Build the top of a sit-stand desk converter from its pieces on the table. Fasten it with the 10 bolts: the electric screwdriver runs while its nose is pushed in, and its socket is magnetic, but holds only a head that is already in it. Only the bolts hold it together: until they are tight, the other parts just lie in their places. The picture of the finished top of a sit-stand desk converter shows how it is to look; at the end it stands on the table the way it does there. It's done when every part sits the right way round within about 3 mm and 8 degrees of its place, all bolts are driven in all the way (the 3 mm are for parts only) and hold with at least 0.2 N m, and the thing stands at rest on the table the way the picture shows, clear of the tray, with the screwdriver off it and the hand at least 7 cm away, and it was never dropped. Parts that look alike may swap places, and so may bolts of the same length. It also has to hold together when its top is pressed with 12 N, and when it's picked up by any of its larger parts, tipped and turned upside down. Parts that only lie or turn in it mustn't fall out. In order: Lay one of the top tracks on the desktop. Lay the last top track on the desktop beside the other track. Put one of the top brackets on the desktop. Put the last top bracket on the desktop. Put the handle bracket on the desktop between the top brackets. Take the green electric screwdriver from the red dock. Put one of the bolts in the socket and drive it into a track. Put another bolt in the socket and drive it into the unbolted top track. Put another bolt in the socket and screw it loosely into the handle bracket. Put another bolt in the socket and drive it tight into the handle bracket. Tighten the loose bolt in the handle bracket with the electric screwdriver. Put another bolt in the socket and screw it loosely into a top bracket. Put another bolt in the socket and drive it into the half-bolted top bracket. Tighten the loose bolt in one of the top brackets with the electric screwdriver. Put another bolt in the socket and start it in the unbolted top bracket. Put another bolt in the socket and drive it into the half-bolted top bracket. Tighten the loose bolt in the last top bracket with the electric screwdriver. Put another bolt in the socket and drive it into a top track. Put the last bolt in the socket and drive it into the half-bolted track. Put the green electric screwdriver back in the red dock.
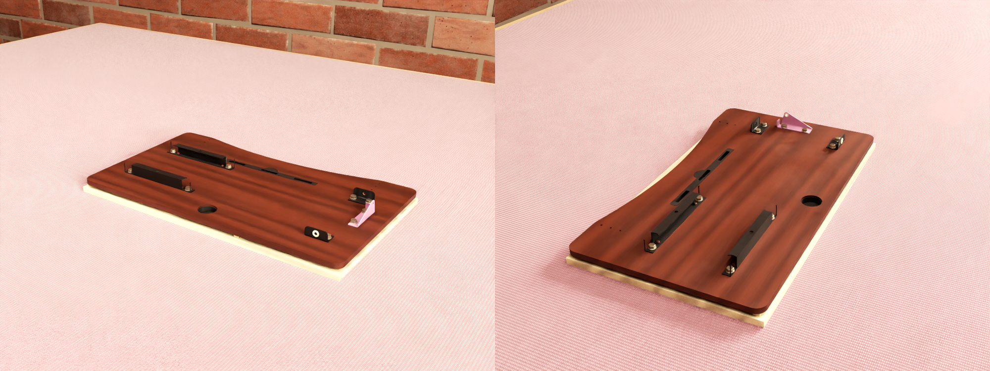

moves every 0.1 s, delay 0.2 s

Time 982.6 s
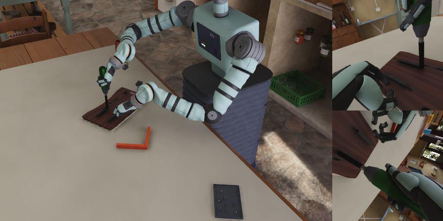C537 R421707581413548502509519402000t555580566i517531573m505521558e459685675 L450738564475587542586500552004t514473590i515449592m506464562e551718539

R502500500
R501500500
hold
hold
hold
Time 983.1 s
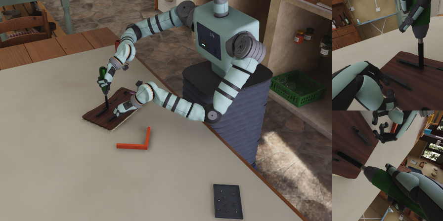C537 R421707581413548502509519402000t555580566i517531573m504521558e460685675 L450738564475587542586500552004t514473590i515449592m506464562e551718539

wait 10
R501498501
R500498502
R499498502
hold
R503498500
hold
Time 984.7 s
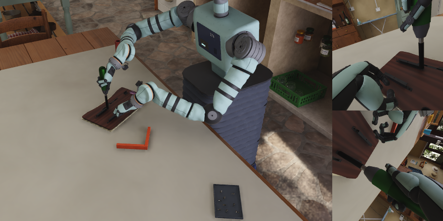C537 R420708581413549502509519402000t555580566i517531573m504521558e459685675 L450738564475587542586500552004t514473590i515449592m506464562e551718539

R500498499
R499498500
R502498501
hold
R501498499
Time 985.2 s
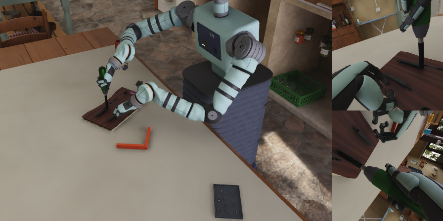C537 R420708581413549502509519402000t555580566i517531573m504521558e459685675 L450738564475587542586500552004t514473590i515449592m506464562e551718539

R500498499
R501498501
R502498502i500498493
R502498500
R501498499
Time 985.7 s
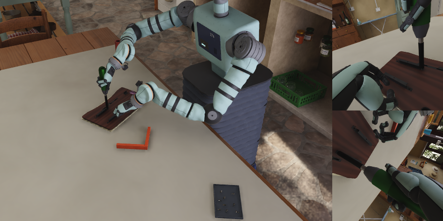C537 R420708581413549502509519402000t555580566i517531573m504521558e459685675 L450738564475587542586500552004t514473590i515449592m506464562e551718539

R500498501
hold
R501499501
R502499500
hold
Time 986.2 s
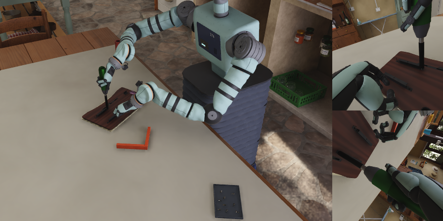C537 R420708581413549502509519402000t555580566i517531573m504521558e459685675 L450738564475587542586500552004t514473590i515449592m506464562e551718539

hold
hold
R501499500
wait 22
R502498500
R502497500
R500497500
hold
R502498499
R503498499
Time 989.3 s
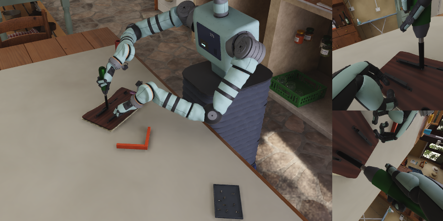C537 R420707581413549502509519402000t555580566i517531573m504521558e459685675 L450738564475587542586500552004t514473590i515449592m506464562e551718539

R502498501
R501498502
R501498500
hold
R502498501
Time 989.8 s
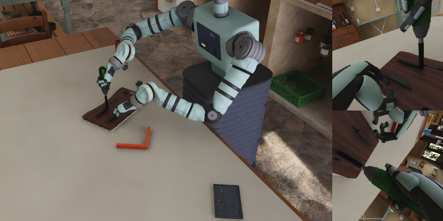C537 R420708581413549502509519402000t555580566i517531573m504521558e460685675 L450738564475587542586500552004t514473590i515449592m506464562e551718539

hold
R501498500
R500498499
R502498500
hold
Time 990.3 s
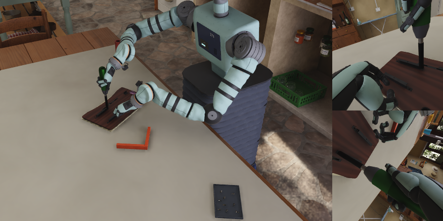C537 R420708581413549502509519402000t555580566i517531573m504521558e460685675 L450738564475587542586500552004t514473590i515449592m506464562e551718539

R501498501
R500498500
R501499500
hold
hold
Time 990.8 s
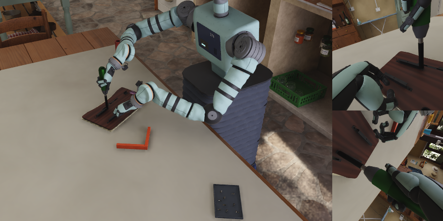C537 R420708581413549502509519402000t555580566i517531573m504521558e460685675 L450738564475587542586500552004t514473590i515449592m506464562e551718539

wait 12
R501500500
R501501501
R501502501
hold
R501502500
hold
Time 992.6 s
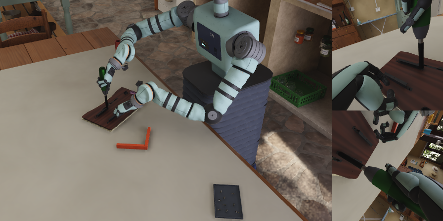C537 R420708581413549502509519402000t555580566i517531573m504521557e460686675 L450738564475587542586500552004t514473590i515449592m506464562e551718539

hold
hold
R501501501
hold
hold
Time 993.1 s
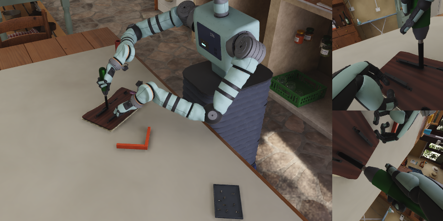C537 R420709581413549502509519402000t555580566i517531573m504521557e460686675 L450738564475587542586500552004t514473590i515449592m506464562e551718539

R500501500
hold
R501501500
hold
hold
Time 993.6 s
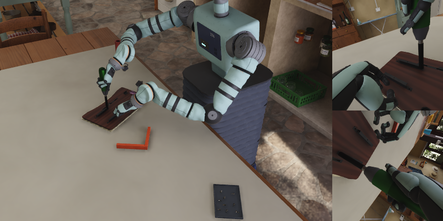C537 R420709581413549502509519402000t555580566i517531573m504521557e460686675 L450738564475587542586500552004t514473590i515449592m506464562e551718539

R501502501
hold
hold
R500501500
hold
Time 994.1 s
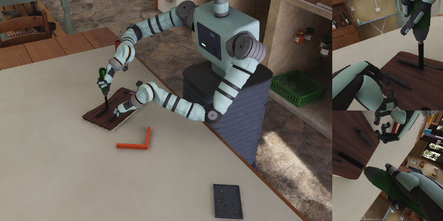C537 R420709581413549502509519402000t555580566i517531573m504521557e460686675 L450738564475587542586500552004t514473590i515449592m506464562e551718539

R501501500
hold
hold
hold
hold
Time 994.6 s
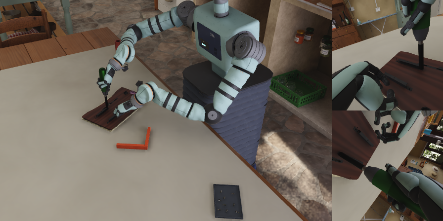C537 R420709581413549502509519402000t555580566i517531573m504521557e460686675 L450738564475587542586500552004t514473590i515449592m506464562e551718539

hold
hold
hold
hold
hold
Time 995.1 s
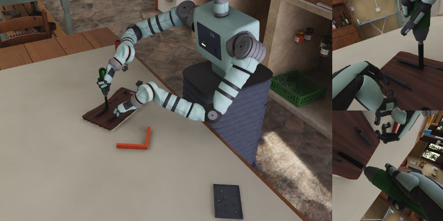C537 R420709581413549501509519402000t555580566i517531573m504522558e460686675 L450738564475587542586500552004t514473590i515449592m506464562e551718539

hold
hold
hold
hold
hold
